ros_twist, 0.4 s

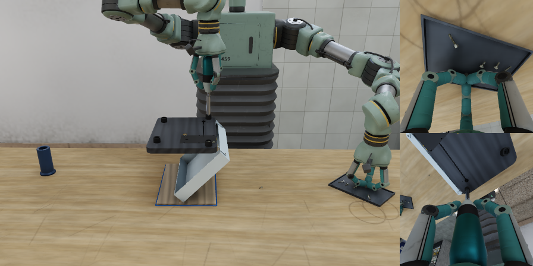R 426 -99 278, -2 2 -100, -91 -42 1, 22, tips 0 -19 146, 20 12 147, -13 9 146. L 542 358 1, -11 6 -99, -4 -100 -5, 0, tips 0 9 131, 7 -4 131, -7 -4 130. Base. Camera 1416 -90 515, -93 -4 -37, -4 100 -1

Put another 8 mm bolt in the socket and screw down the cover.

right_twist: {linear: {x: 0.006, y: -0.002, z: 0.000}, angular: {x: 0.00, y: 0.00, z: 0.00}}
right_gripper: {position: 0.008}
right_thumb: {thumb_x: 0.000, thumb_y: 0.000, thumb_z: 0.000}
right_index: {index_x: 0.000, index_y: 0.000, index_z: 0.000}
right_middle: {middle_x: 0.000, middle_y: 0.000, middle_z: 0.000}
left_twist: {linear: {x: 0.000, y: 0.000, z: 0.000}, angular: {x: 0.00, y: 0.00, z: 0.00}}
left_gripper: {position: 0.000}
left_thumb: {thumb_x: 0.000, thumb_y: -0.003, thumb_z: -0.002}
left_index: {index_x: 0.000, index_y: 0.000, index_z: 0.000}
left_middle: {middle_x: 0.000, middle_y: 0.000, middle_z: 0.000}
cmd_vel: {linear: {x: 0.000, y: 0.000}, angular: {z: 0.000}}
